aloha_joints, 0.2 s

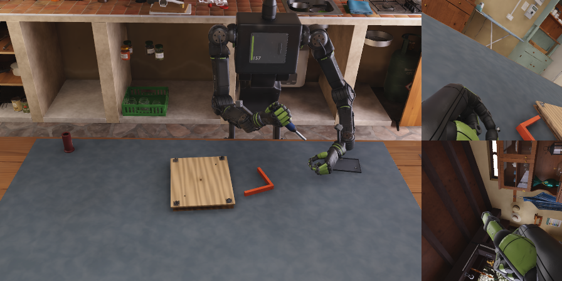R joints 16 -3 -19 92 130 -33 -3, 494 49 389, -12 77 63, 99 5 12, 0, tips 65 95 80, 22 41 66, 5 42 70, -12 39 72, -29 44 70. L joints 4 31 -16 81 112 -38 -12, 477 162 71, 5 -94 -33, -100 -5 0, 0, tips 18 -39 106, 19 -53 108, 6 -43 71, -10 -41 63, -21 -39 57. Torso joints 473. Base. Camera 1916 -252 1201, -82 0 -57, 0 100 1
[0.077, 0.547, -0.287, 1.415, 1.961, -0.663, -0.202, 0.00, 0.018, -0.039, 0.106, 0.019, -0.053, 0.108, 0.006, -0.043, 0.071, -0.010, -0.041, 0.063, -0.021, -0.039, 0.057, 0.278, -0.053, -0.336, 1.610, 2.267, -0.571, -0.046, 0.00, 0.065, 0.095, 0.080, 0.022, 0.041, 0.066, 0.005, 0.042, 0.070, -0.012, 0.039, 0.072, -0.029, 0.044, 0.070, 0.473, 0.000, 0.000, 0.000]

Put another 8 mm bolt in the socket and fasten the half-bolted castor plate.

[0.074, 0.548, -0.290, 1.425, 1.955, -0.650, -0.191, 0.00, 0.018, -0.041, 0.105, 0.019, -0.052, 0.107, 0.006, -0.043, 0.071, -0.010, -0.041, 0.063, -0.021, -0.039, 0.057, 0.279, -0.051, -0.338, 1.613, 2.265, -0.566, -0.043, 0.00, 0.064, 0.095, 0.079, 0.022, 0.042, 0.062, 0.005, 0.043, 0.066, -0.011, 0.040, 0.067, -0.029, 0.044, 0.069, 0.473, 0.000, 0.000, 0.000]
